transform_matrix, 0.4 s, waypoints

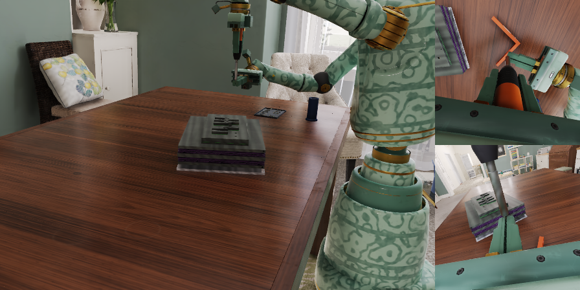R 562 110 152, 9 99 -11, 100 -10 -1, 1. L 562 119 272, -1 0 -100, 0 -100 0, 30. Base. Camera 107 1500 391, 33 -89 -31, -93 -36 4
right matrix: 0.017 0.995 0.095 0.562 0.111 -0.096 0.989 0.110 0.994 -0.007 -0.113 0.152; gripper: 0.001
left matrix: 1.000 0.000 -0.005 0.562 0.000 -1.000 0.003 0.119 -0.005 -0.003 -1.000 0.272; gripper: 0.030
base: 0.000 0.000 0.000

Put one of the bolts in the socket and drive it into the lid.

right matrix: 0.014 0.996 0.093 0.562 0.100 -0.094 0.991 0.109 0.995 -0.005 -0.101 0.153; gripper: 0.000
left matrix: 1.000 0.000 -0.003 0.562 0.000 -1.000 0.004 0.119 -0.003 -0.004 -1.000 0.268; gripper: 0.000
